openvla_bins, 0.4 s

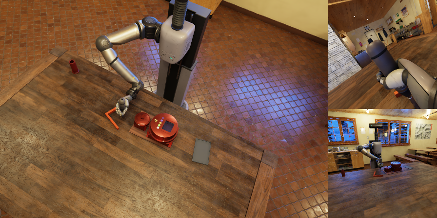R -227 26 1157, 12 94 -33, -98 7 -16, 0, tips 13 41 101, 18 46 104, 3 48 104, -11 45 101. Base. Camera 1168, 10 -51 -85

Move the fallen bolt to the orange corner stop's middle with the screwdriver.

130 122 132 128 128 128 0 128 128 128 128 128 128 128 128 128 128 128 128 128 128 128
